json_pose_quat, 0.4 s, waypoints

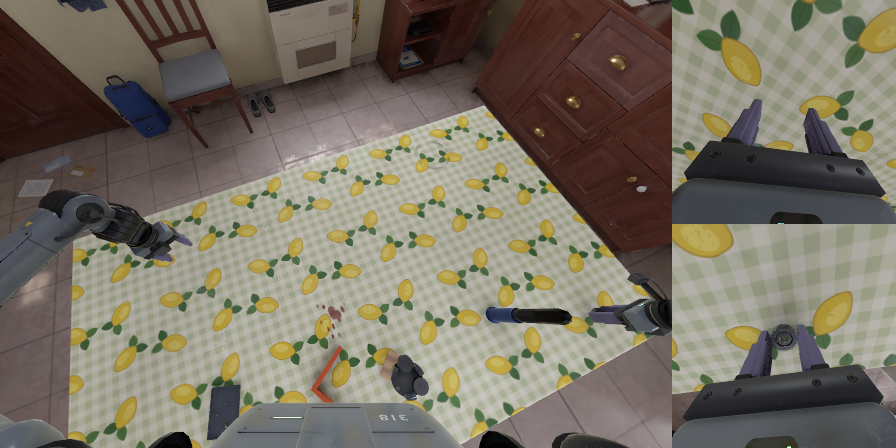R 207 -788 38, 0 0 -100, 37 -93 0, 37. L 398 501 62, -1 -1 -100, 71 -70 0, 60. Base. Head 0 69. Camera 216 0 751, 36 0 -93, 0 -100 0
{"right": {"position": [0.207, -0.788, 0.038], "rotation": [0.002, 0.982, 0.188, 0.000], "gripper": 0.037}, "left": {"position": [0.398, 0.501, 0.062], "rotation": [0.002, 0.923, 0.386, -0.005], "gripper": 0.060}, "base": [0.000, 0.000, 0.000], "head": [0.000, 1.200]}

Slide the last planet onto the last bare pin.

{"right": {"position": [0.206, -0.788, 0.065], "rotation": [0.000, 0.982, 0.188, -0.001], "gripper": 0.000}, "head": [-0.002, 1.200]}
